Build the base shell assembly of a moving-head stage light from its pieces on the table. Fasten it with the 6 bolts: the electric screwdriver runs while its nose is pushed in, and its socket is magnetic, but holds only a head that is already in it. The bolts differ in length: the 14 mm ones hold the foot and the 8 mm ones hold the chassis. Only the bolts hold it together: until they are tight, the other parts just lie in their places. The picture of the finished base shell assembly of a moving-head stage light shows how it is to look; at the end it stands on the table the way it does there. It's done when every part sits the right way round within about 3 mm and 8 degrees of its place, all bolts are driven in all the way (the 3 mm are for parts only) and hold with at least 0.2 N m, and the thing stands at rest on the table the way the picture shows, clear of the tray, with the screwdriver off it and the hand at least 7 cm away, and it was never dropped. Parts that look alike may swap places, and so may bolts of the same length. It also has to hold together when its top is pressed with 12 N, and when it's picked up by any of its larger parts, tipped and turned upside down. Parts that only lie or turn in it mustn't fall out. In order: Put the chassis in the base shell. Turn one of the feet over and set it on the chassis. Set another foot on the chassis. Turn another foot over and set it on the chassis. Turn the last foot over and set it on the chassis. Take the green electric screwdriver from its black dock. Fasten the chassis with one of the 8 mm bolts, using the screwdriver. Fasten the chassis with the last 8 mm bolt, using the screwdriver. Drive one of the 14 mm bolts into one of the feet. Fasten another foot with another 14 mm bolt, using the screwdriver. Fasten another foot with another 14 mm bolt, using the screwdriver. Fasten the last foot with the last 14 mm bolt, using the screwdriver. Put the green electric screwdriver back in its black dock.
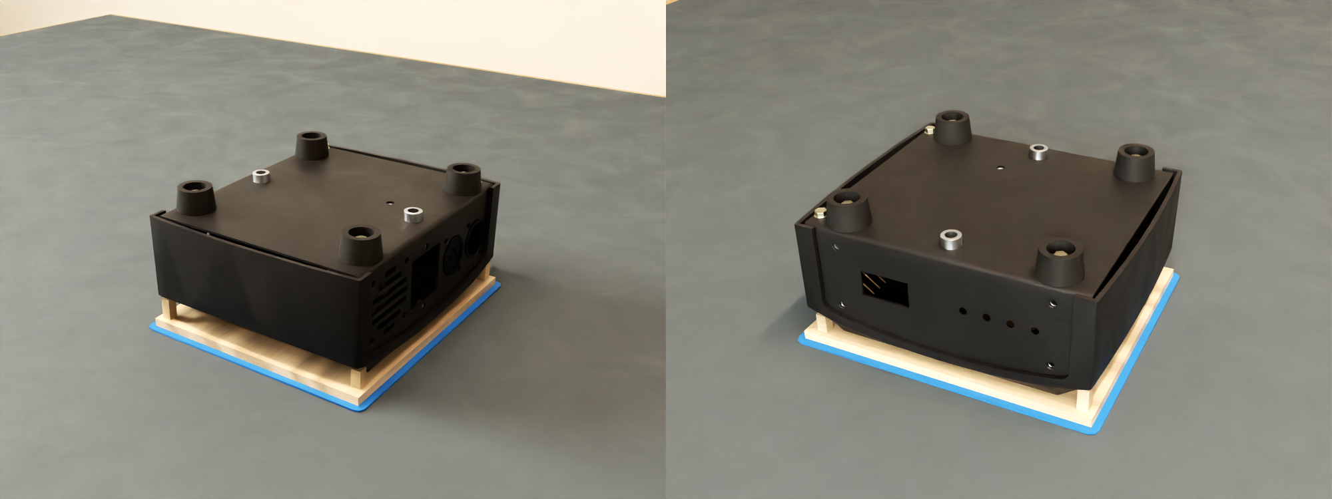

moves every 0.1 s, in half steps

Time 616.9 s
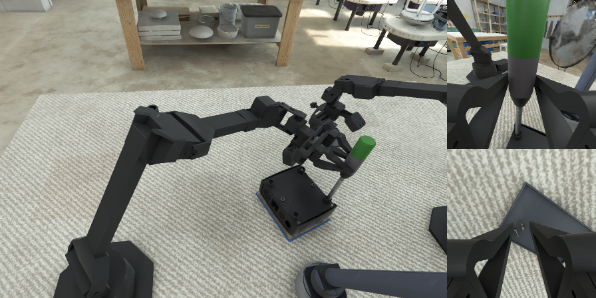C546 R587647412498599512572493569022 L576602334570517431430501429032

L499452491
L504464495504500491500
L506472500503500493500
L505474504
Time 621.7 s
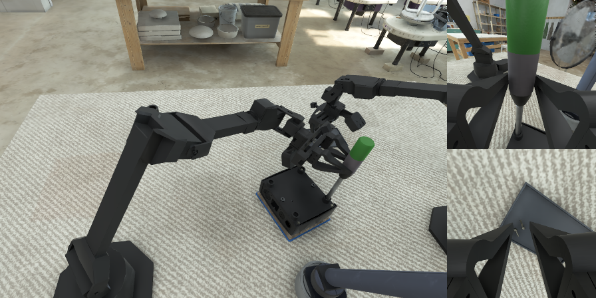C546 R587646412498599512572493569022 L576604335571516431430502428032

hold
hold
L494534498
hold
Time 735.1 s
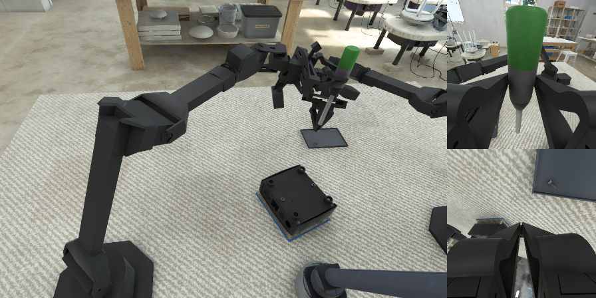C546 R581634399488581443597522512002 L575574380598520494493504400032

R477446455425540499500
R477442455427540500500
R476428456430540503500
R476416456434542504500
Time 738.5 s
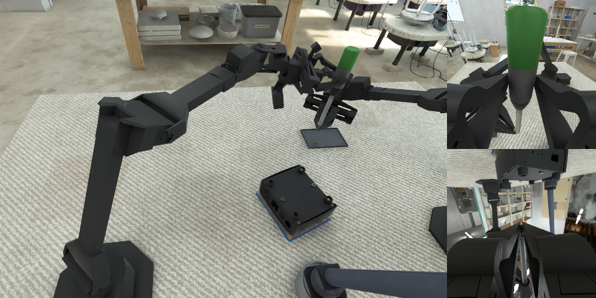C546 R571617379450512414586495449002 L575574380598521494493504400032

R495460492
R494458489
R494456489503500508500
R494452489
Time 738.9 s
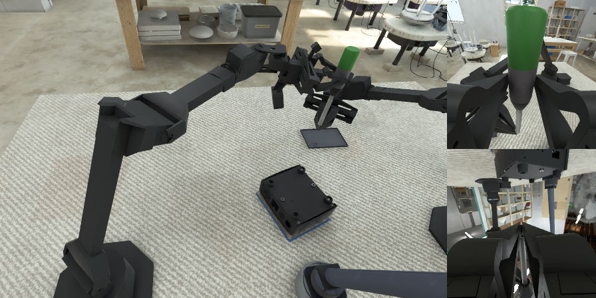C546 R570616378450511414586495449002 L575574380598521494493504400032

R495452492
R497454492
R497454492505502508500
R495454492
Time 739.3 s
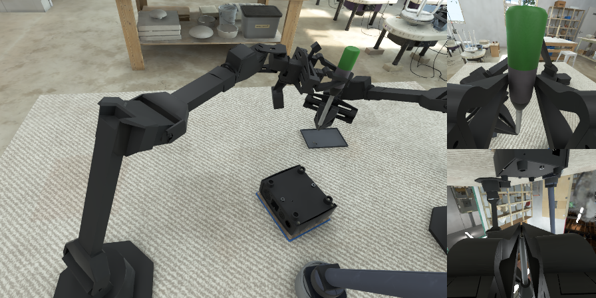C546 R570615377450511414586494449002 L575574380598521494493503400032

R495454492
R495454492
R497454492507500509500
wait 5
R496456494
R497470497505500508500
R500486500502500505500
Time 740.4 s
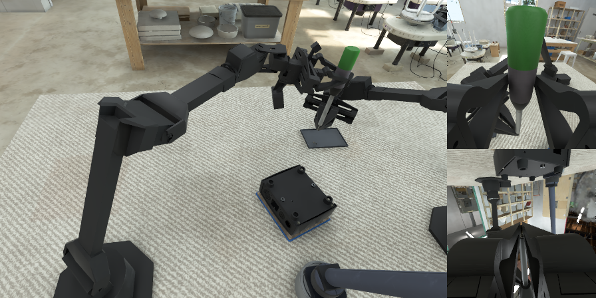C546 R570615377449511414586495449002 L575574380598520494494503400032

R501490503
R503488508503498503500
R503474508504498506500
R503458508508500507500
R501454503
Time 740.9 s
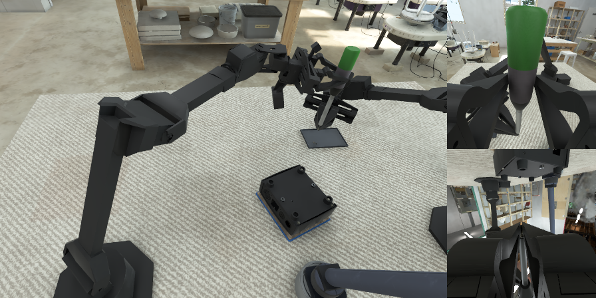C546 R570615377450511414586495449002 L575574380598520494493503400032

R498456499505502508500
R497456497
R496456494
hold
R495456492
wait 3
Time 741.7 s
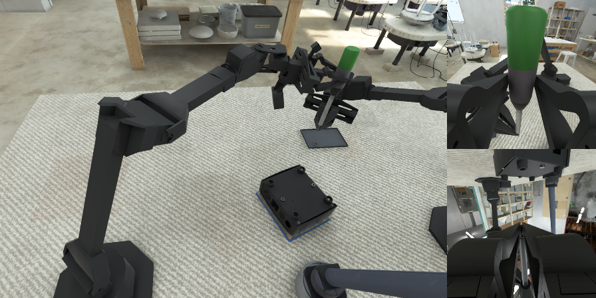C546 R570615377449511414586494449002 L575574380598520494493503400032

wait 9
R495454496509500510500
R496452499511500511500
R496452500516500508500
R497450503522500504500
R497450503528500500500
R499450504531500497500
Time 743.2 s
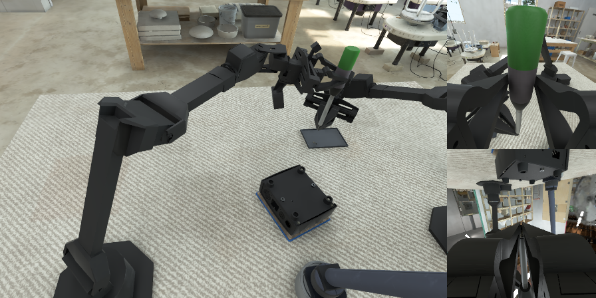C546 R570615377450517415586495449002 L575574380598520494493503400032

R499448504534500496500
R499448504534500496500
R497448503533502498500
R497448501528502500500
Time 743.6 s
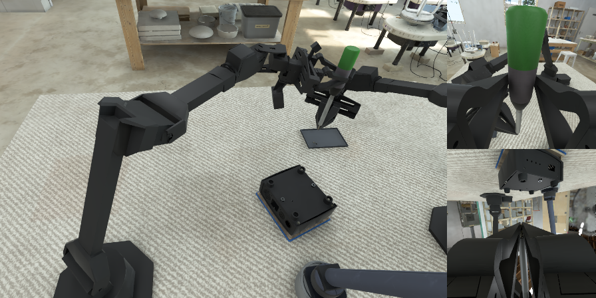C546 R571615378452532418585495448002 L575574380598520494493503400032

R496446500522500504500 L496478499
R494440498516500508500 L496482499
R493430495512500513500 L497496501503500499500
R492416493510500519500 L499518504500500504500
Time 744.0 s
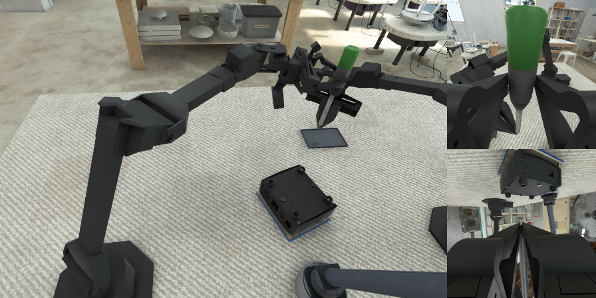C546 R571615378453538420585495448002 L575574380598520494493503400032

R492410493 L500528504
R490412492 L500530504502500507500
R492430493507498516500 L499516504503500503500
R493456495505498510500 L497494501504500500500
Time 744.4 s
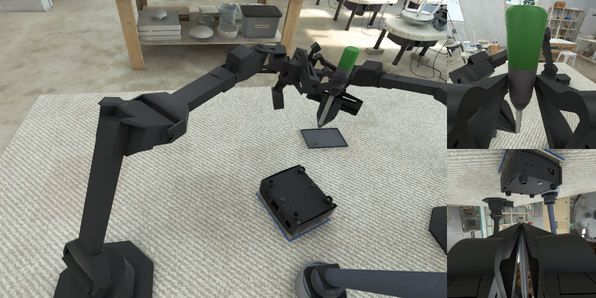C546 R571614379452538421585496447002 L575575380598520494493503400032

R495474496503498508500 L496482499503500497500
R495486496502498505500 L496476499
R495490496500500504500 L497474497505500498500
R495490496500500504500
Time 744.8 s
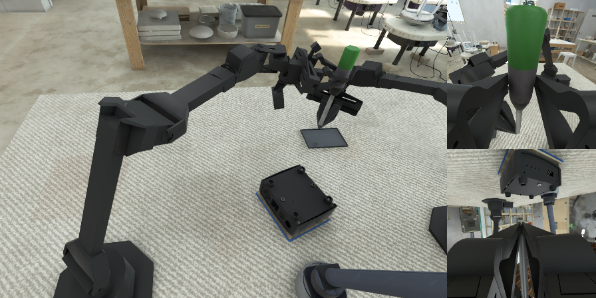C546 R571614379453538420585496448002 L576574380598520494493503400032

hold
hold
L494472498504498495500
hold
hold
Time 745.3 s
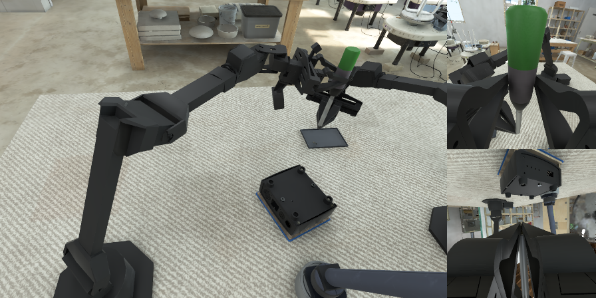C546 R571615378453538420585496448002 L576575380598520494493503400032

L494472498
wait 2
R493480497 L494474498
R493474497502500507500 L494478498
R491454496504500512500 L496492500504500500500
R490424494506498517500 L497514503503500503500
R490410492507498520500 L499524504502500505500
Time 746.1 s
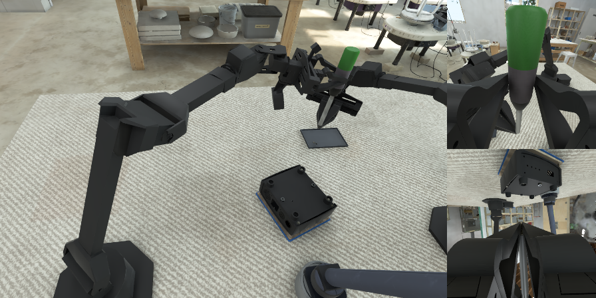C546 R571614379453538420585496448002 L576575380598520495494503400032

R490410492 L499526504
R492430493507500516500 L497512501
R492456493504500512500 L496494499504500501500
R493474495502500507500 L496482499504500500500
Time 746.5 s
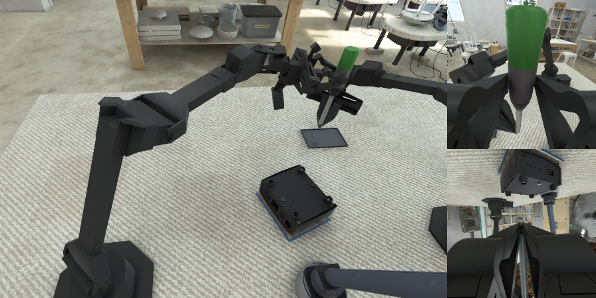C546 R571614379453538420585496448002 L575575380598520495494503400032

R494488493500500504500 L497476497505500498500
R496492494 L495474496
L495474496
hold
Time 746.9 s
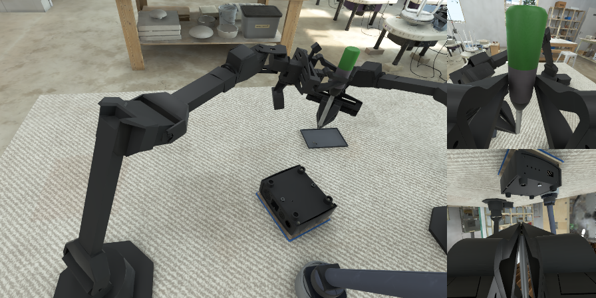C546 R571615379453538421585496448002 L576575380598520495494503400032

L494472498504500495500
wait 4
R494480498 L494474498
R493474497502498507500 L496476500
R491454496505498510500 L496492500503500499500
R490424494506498517500 L499518504502500505500
R488410491507500520500 L500532506502500507500
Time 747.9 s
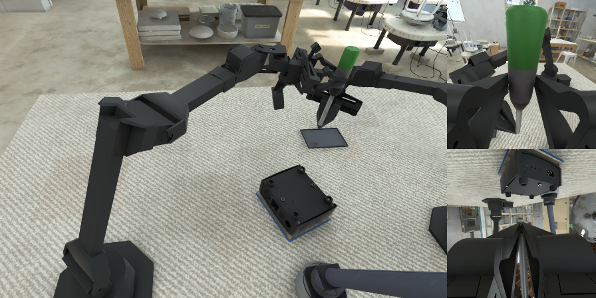C546 R571614379453538420585496448002 L576575380598520495494503400032

R491408490 L500534504
R493426491506500517500 L499522504502500505500
R494452493504500512500 L498498499503500499500
R494472493503500508500 L496484499503500497500
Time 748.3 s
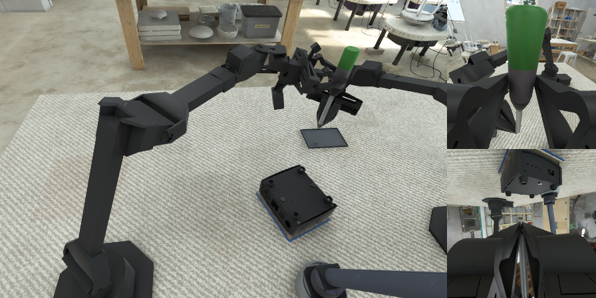C546 R571614379453538421585496448002 L575574380598520495494503400032

R496484494502500505500 L497476497504500495500
R496490494501500503500 L498476495
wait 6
R494484493
R494480493502498505500 L497480497505500498500
